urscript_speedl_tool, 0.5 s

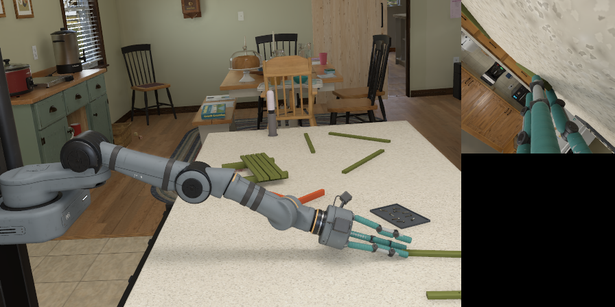R 369 609 1210, 93 31 -17, -31 95 5, 26. Base. Camera 631, -2 27 96, 100 8 0

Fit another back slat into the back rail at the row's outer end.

speedl(in_tool([0.000, 0.006, 0.001, 0.00, 0.00, 0.00]), a=5)
rq_move(255)
set_base([0.000, 0.000, 0.000])
